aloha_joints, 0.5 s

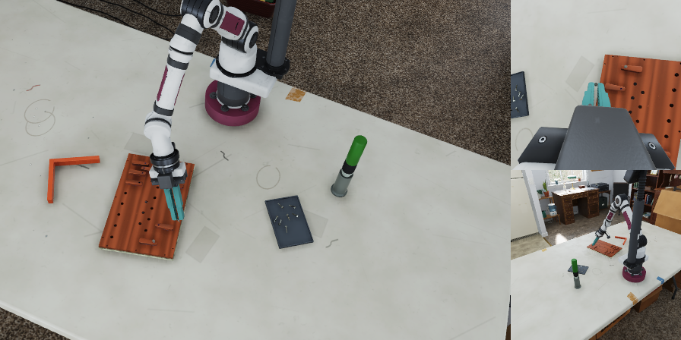R joints 7 38 110 56 31 -89, 462 42 76, 35 37 -86, 34 -91 -25, 6. Camera 1062 356 1255, -56 -13 -82, -37 92 11
[0.123, 0.663, 1.923, 0.969, 0.545, -1.546, 0.08]

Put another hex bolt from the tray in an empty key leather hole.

[0.221, 0.705, 1.980, 1.433, 0.484, -2.287, 0.00]
